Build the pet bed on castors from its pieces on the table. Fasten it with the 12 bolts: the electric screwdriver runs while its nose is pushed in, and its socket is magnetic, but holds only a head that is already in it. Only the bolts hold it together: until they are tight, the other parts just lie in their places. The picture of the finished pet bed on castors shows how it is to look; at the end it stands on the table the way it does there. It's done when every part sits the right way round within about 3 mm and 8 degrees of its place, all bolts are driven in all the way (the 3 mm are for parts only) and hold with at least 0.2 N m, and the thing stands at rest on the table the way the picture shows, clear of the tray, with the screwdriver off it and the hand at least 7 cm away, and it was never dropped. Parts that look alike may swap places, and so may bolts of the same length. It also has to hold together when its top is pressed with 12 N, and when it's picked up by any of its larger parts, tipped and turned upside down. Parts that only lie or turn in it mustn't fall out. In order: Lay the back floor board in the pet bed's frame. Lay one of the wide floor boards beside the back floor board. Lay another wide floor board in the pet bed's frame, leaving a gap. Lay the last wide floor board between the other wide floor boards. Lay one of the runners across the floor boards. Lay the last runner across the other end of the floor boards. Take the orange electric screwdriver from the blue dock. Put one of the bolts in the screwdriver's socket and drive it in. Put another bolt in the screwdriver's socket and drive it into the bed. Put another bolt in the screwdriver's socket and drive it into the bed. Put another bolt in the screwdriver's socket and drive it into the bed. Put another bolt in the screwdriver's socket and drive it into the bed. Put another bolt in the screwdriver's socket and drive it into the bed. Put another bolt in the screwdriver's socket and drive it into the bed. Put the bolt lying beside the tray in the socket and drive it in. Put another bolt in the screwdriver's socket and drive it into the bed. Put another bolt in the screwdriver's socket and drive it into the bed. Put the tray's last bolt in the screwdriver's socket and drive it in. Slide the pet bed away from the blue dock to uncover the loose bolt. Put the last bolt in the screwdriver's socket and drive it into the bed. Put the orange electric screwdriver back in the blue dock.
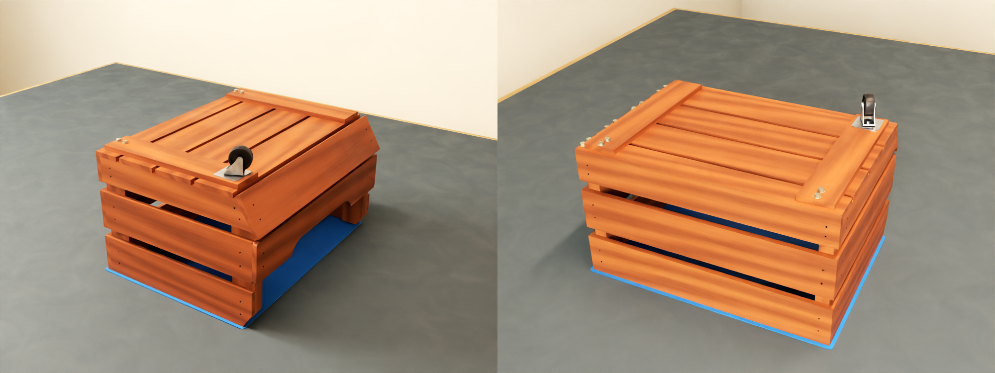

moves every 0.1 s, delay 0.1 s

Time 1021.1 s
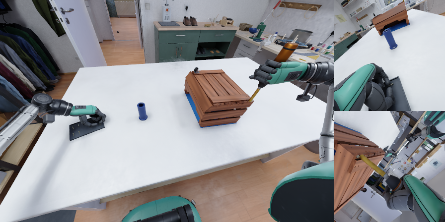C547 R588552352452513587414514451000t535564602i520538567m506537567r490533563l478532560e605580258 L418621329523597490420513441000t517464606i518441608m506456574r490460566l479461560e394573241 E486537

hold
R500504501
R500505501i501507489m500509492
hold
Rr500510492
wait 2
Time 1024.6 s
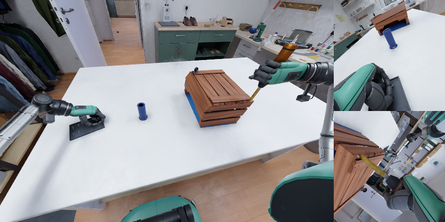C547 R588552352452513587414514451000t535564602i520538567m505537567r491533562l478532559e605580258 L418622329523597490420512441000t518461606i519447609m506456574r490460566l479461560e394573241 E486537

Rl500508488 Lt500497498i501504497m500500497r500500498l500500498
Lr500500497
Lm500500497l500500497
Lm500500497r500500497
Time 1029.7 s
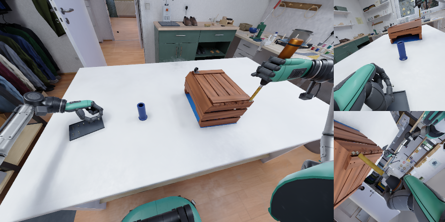C547 R588547351452511587414514451000t535564602i520538567m505537567r490533562l478532559e605579258 L421612333551585489438527426000t518461606i520448608m507455565r490458557l478459552e399578242 E486537

R477481502500501500500 L505492509494487480500
R467478502 L505493508494486479500
R460477502500502500500e500498504 L506493507494486479500i500503499
R456476502 L506492507494486480500
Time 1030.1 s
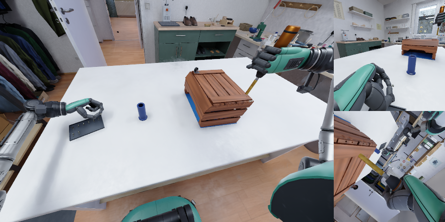C547 R575539353454511588413514453000t535564602i520538567m506537567r490533562l478532559e605579260 L424608337576565494464535413000t518461606i519448608m507455565r490458557l478459552e402582241 E486537

R455477501499502500500 L506492507495487480500
R456477501500502500500r499511492 L506493507495487479500
R455478502500502500500 L507494507494486479500
R455478502500502500500 L507493507494486480500
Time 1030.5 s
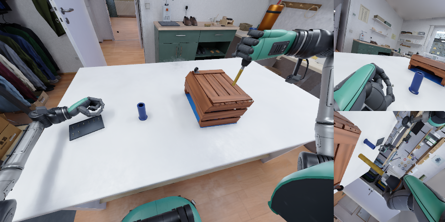C547 R557530354457512589412514455000t535564602i520538567m506537567r491533563l478532559e605576264 L427604340591540506492534406000t518461606i519448608m507455565r490458557l478459552e406588237 E486537

R455478502500502500500 L508493506494487480500
R455482502500502500500 L508493506494487479500e513515485
R454488502500502500500 L509493507494486479500
R452494502500502500500 L508492507494486480500
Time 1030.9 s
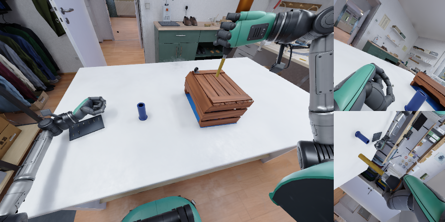C547 R538523355460512591410515458000t535564602i520538567m506537567r491533563l478532559e605570271 L431600344597513522519523405000t518461606i519448608m507455565r490458557l478459552e412594230 E486537

R451498502500502501500 L509492507495486479500
R450500502500502501500 L509492506495487480500
R450501503500502500500m499510493 L509492506495487481500
R450500503500502500500 L507490505495490484500
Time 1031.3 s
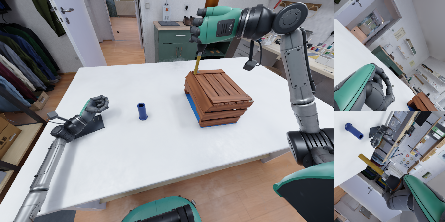C547 R517523357463512592409515461000t535564602i520538567m506537567r491533563l478532559e599567280 L434595347591489541541507409000t518461606i519448608m507455565r490458557l478459552e420600225 E486537

R450501502500502500500 L505488503497493489500
R449501502500502500500 L503487501499496494500t500496498
R449500503500502500500 L501489500
R450501503500502500500 L500491500
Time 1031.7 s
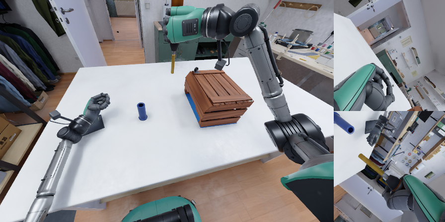C547 R496524358466512593408515464000t535564602i520538567m505537567r491533563l478532559e587567289 L435590349586480547548500412000t518461606i519448608m507455565r490458557l478459552e422602222 E486537

R450502503500502500500r499510491 L500494500500500500500
R451506503500503501500e459504514 L500496500
R452510502m500510492
R454516501499502500500 L500499499
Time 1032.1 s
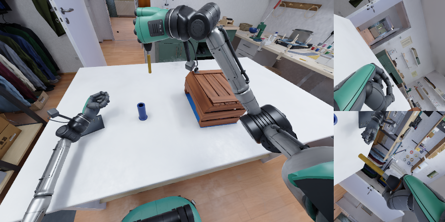C547 R476527360469512594406514468000t535564602i520538567m505537567r491533562l478532559e571568295 L435589349586480547548499412000t518460606i519448608m507455565r490458557l478459552e421601222 E486537

R455520502499502500500
R456523502500502500500
R456524502500502500500
R456525502500502500500
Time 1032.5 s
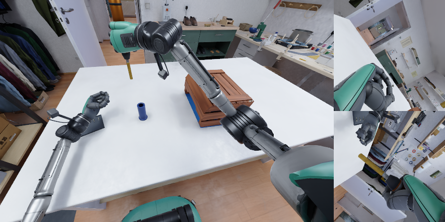C547 R458536361472512595406514471000t535564602i520538567m505537567r491533562l478532559e557570296 L435589349586480547548499412000t518460606i519448608m507455565r490458557l478459552e421601222 E486537

R455525502500502500500
R456525501500502500500e474494502
R457524501499502500500r499510492e477489504
R463521502
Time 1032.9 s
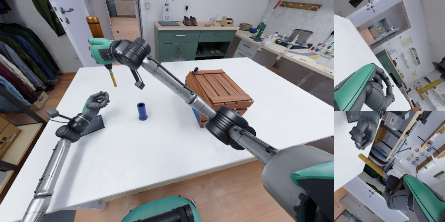C547 R440546362476512596405514474000t535564602i520538567m505537567r491533562l478532559e545569296 L435589349586480547548499412000t518460606i519448608m507455565r490458557l478459552e422601222 E486537

R471518501500501500500m500510493
R482513500
R492508499
hold
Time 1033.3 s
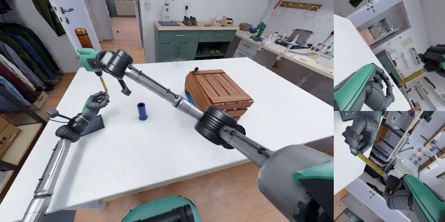C547 R431552363477511597404515475000t535564602i520538567m506537567r491533562l478532559e539570295 L435589349586480547548499412000t518460606i519448608m507455565r490458557l478459552e422601222 E486537

R500500500
hold
hold
hold
Rr498511493
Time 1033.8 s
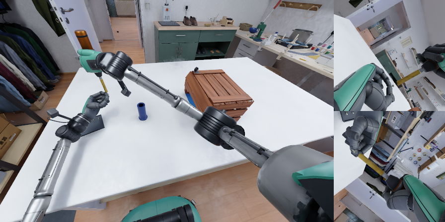C547 R431552363476511597404514475000t535564602i520538567m506537567r491533562l478532559e538570295 L435589349586480547548500412000t518460606i519448608m507455565r490458557l478459552e421601222 E486537

hold
hold
hold
hold
R500499499499500500500r499510492
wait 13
Rl500508489
hold
hold
hold
hold
hold
hold
hold
hold
Rm500509492
hold
hold
Rr499510492
hold
hold
hold
hold
hold
hold
hold
hold
Rm499510493
hold
hold
Rm500510493
Rr498510492
L500498499500500499500t501494497i501504498m500500499l500500499
L501496499499500497500m500500498r500499499
L501495499499500496500i501505498
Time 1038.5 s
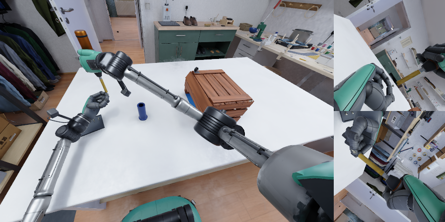C547 R431553363476512596404514475000t535564602i520538567m505537567r490533562l478532559e538570295 L435588348586480547548499412000t518460606i519448608m507455564r490458557l478459552e421601222 E486537

L501495500500500496500
Rr499510492 L501496500
L501497500501500498500t500494496r500500499
hold
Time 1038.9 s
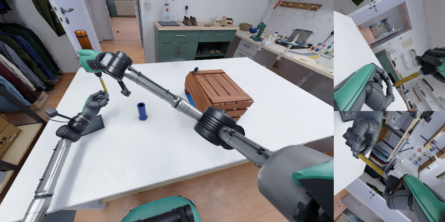C547 R431552363476512596404514475000t535564602i520538567m505537567r490533562l478532559e538570295 L435587349585476547548496412000t518460606i519448608m507455563r490457556l478459551e422602222 E486537

hold
Li501505497
hold
Ll500499500
